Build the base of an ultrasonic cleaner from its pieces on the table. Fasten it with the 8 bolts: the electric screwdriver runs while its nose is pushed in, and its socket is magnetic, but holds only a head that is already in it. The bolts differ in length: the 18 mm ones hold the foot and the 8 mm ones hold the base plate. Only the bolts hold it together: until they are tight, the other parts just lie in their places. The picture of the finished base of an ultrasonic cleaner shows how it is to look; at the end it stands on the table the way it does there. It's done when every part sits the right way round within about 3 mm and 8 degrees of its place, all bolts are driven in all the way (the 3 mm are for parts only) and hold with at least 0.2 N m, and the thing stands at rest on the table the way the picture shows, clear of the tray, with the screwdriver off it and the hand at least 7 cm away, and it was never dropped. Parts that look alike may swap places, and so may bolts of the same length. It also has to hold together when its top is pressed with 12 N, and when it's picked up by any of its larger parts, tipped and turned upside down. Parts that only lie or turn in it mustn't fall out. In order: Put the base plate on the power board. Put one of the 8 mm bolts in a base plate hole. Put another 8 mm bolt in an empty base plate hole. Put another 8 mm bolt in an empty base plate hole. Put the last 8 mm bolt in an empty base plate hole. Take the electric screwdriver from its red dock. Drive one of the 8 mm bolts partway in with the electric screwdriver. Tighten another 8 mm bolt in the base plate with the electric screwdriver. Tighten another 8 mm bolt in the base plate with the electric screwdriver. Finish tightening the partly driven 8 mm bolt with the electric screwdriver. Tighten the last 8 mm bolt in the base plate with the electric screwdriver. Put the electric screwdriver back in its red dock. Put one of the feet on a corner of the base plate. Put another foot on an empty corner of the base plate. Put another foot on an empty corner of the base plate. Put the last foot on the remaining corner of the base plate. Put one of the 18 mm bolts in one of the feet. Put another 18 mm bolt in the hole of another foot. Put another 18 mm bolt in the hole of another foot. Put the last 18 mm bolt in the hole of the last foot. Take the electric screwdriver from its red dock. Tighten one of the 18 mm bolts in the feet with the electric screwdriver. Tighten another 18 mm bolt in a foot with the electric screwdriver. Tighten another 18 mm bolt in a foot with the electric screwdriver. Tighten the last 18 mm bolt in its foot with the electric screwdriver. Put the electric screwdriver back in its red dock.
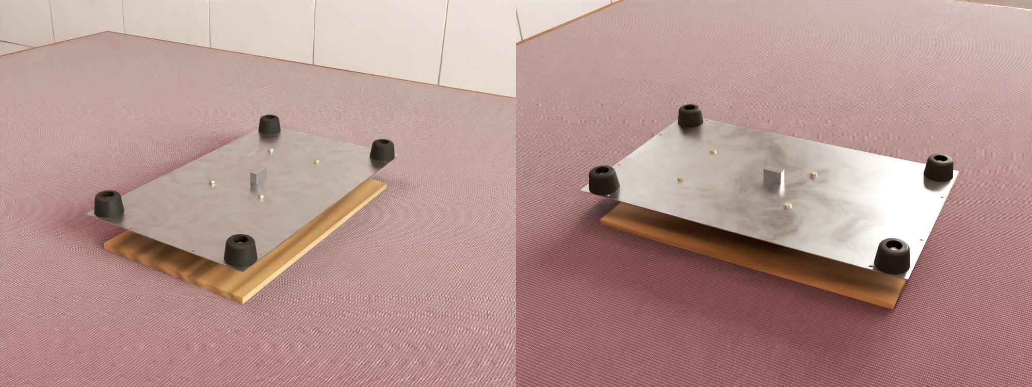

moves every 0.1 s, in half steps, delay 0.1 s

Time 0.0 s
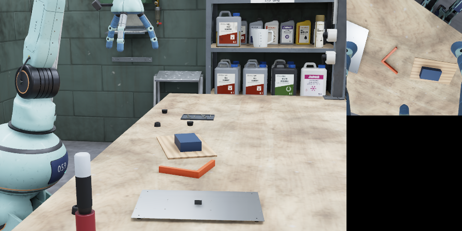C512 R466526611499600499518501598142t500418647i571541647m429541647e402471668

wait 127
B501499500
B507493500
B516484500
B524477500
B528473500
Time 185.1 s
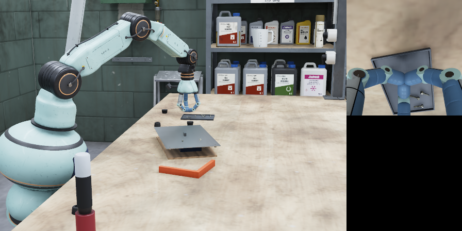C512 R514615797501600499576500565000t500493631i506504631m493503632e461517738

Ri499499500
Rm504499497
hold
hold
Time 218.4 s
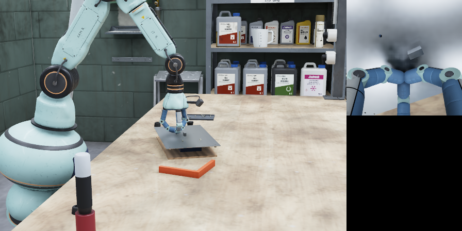C512 R500610682500600500428500430000t500492632i507503632m493503632e444481682

R498502500
R498502500
R500504502
Rm502500499
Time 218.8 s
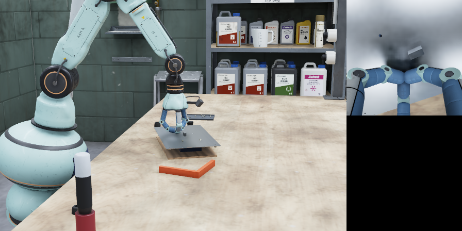C512 R500611683500600499428500430000t500492632i507503632m493503632e445481682

hold
hold
hold
Rt500503499i496499498m503499498
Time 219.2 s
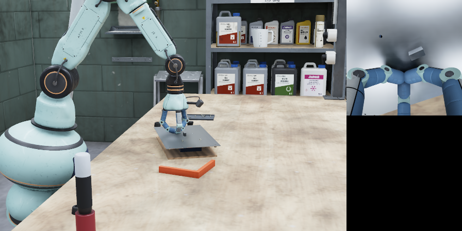C512 R500611683500600500428500430000t500493632i507503632m493504632e445481682

Rt500501499i498499499m502499499
Rt500501500i499500500m501500500
Rt500498500i502501500m498501500
Rt500496500i504502500m496502500
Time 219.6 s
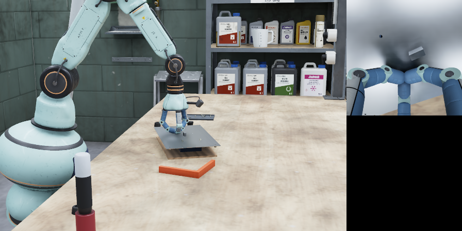C512 R500611683500600500428500430000t500493632i507504632m493504632e445481682

R500500500t500496500
Rt500496500
hold
Ri500501500
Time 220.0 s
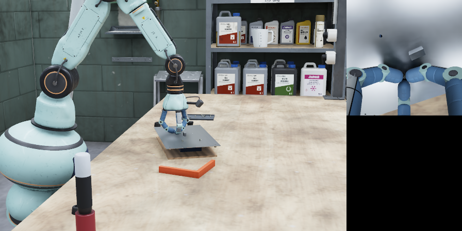C512 R500611683500600500428500430009t500488632i511505632m489506632e445481682

Rm499501501
Ri500501501
R500498500
R500496500
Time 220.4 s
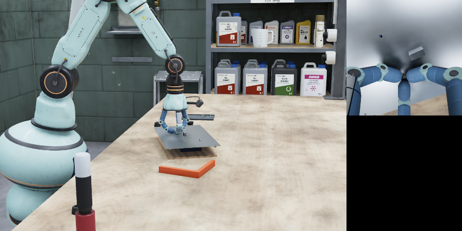C512 R500611683500600500428500430010t500487632i511506633m489506633e445481682

R500490500
R500478500
R502464500
R500454500
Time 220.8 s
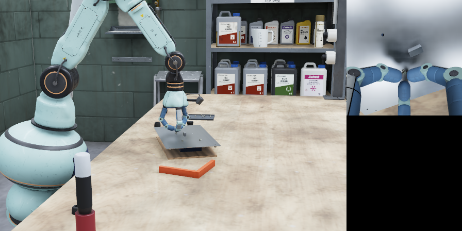C512 R500606683501600499428500430010t500487632i511507633m489507633e441479682

R498456500
R500466500
R500480500
hold
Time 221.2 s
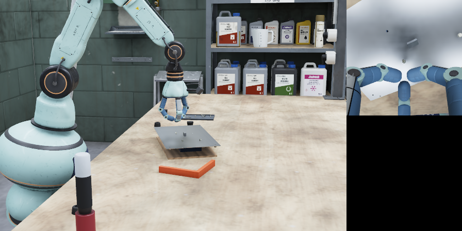C512 R500599683500600499428500430010t500487632i511507633m489507633e436477683

R500498500
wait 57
Rt500497501i502501500m498501500
R502500506500496500500
R503500518500492500500t500497500i502501500m498501500
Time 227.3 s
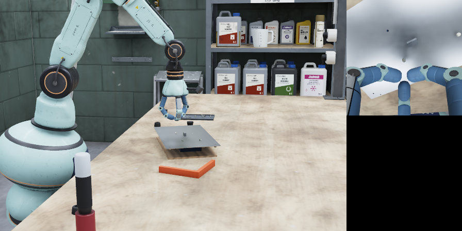C512 R500598683500600499428500430012t500486633i512507633m488507633e436477683

R506502536500482500500
R510502554500474500500
R515502573500464500500
R516502585500456500500
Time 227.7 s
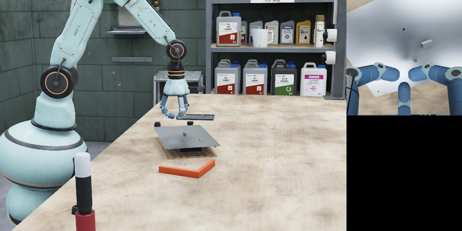C512 R502599692500600499440499420015t500484632i513508633m486508633e439478686

R516502593500454500500
R518504597502452500500
R518504593502452500500
R516504591502454500500
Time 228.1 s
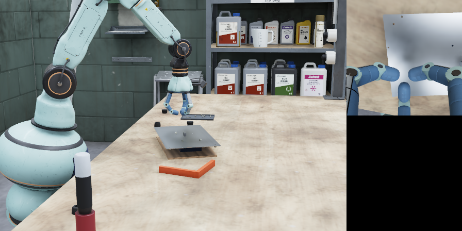C512 R506599712500600499472499404015t500484632i513508633m486508633e444481692

R516506593502454500500
R516508593502454500500
R516512591502454500500
R516514591502454500500
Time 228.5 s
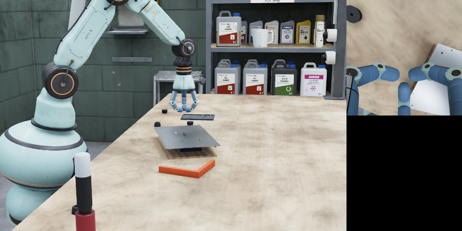C512 R510601735500600499511499401015t500484632i513508633m486508633e450486701

R516516593500454500500
R518520595500454500500
R520522595502452500500
R520522593502454500500
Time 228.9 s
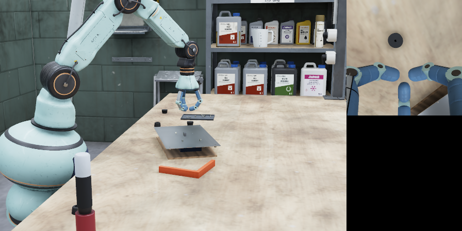C512 R513605753500600498541498409015t500484632i513508633m486508633e456494713

R518522593502454498500
R516522595502454498500
R516520593502454500500
R516518593502454500500
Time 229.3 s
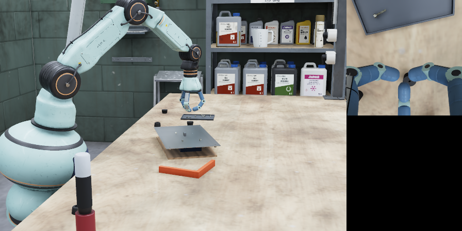C512 R517609774500600499570499429015t500484632i513508633m486508633e461506726

R516514583502458500500
R513514573502464500500
R510510554502474498500
R508506534500482498500
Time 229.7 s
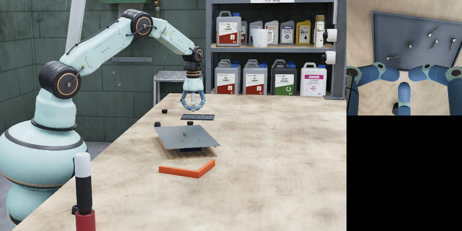C512 R521613791500600499588500452016t500484632i513508633m486508633e463517735

R503502518500490500500
hold
hold
hold
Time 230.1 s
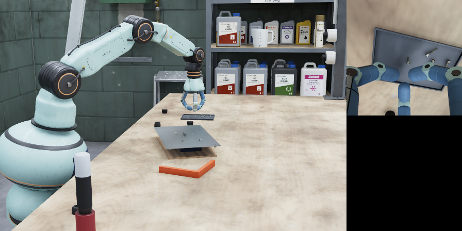C512 R521613794500600499591499458016t500484632i513508633m486508633e464519737

hold
hold
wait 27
R502506502
R504512504500498500500
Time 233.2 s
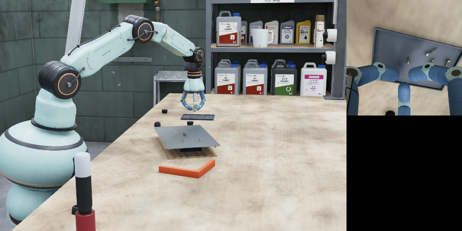C512 R521613794500600499591499458015t500484632i513508633m486508633e464520737

R506522508500496500500
R506530510500494500500
R506532508
R504526504502498498500
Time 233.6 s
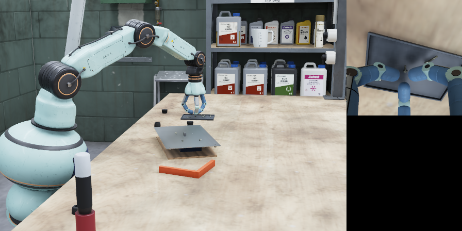C512 R523620796500600499592499461016t500484632i513508633m486508633e465525739

R500516502
R498510500
hold
hold
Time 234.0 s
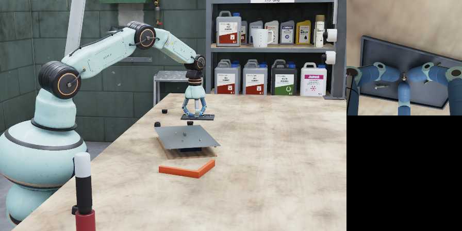C512 R523621796501600500592499461015t500484632i513508633m487508632e465525739

Ri501501500
Rt500500501
hold
Rt500502500i499499500m502499500
Rt500505500i496498500m504498500
hold
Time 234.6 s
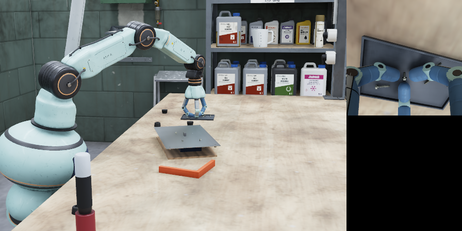C512 R523621796501600500592499461014t500485632i513508632m487507632e465525739

Rt500504500i496498500m504498500
Rt500504500i496498500m504498500
Rt500504501i496497501m504498501
Rt500504501m504498501
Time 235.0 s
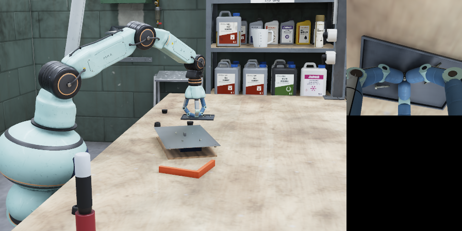C512 R523621796501600500592499461003t500491632i509505632m492505632e465525739

Rt500500499i499499499m501499499
Rt500501497i496498496m504498496
R500504500t500502497i495497495m505497495
R500498498i496498496m504498496
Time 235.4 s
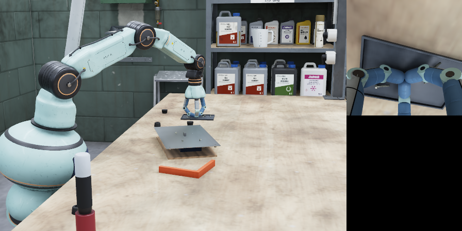C512 R523621796501600500592499461001t500491632i508505632m493504632e465525739

R500494498
R500490500m504498497
R500484500i497498498
R500478500
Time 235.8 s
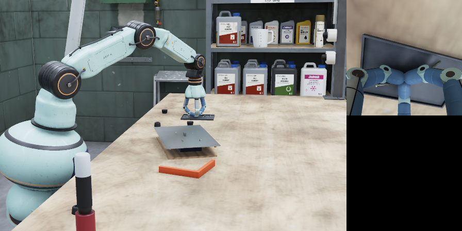C512 R523620796501600500592499461001t500492631i507504631m493504632e465524739

R500478500
R500482500
R500490500
R500496500
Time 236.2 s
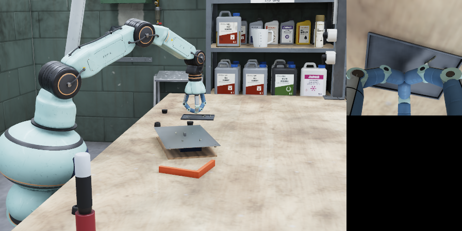C512 R523616796501600500592499461001t500492631i507504631m493504632e464522738

hold
hold
hold
hold
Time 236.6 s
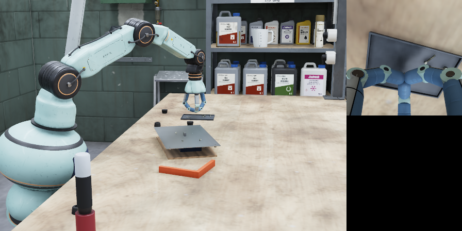C512 R523615796501600500592499461001t500492631i508504631m493504632e464522738

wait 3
Ri496499498m504497497
hold
R502496492
R507492482
R514486461i497498498
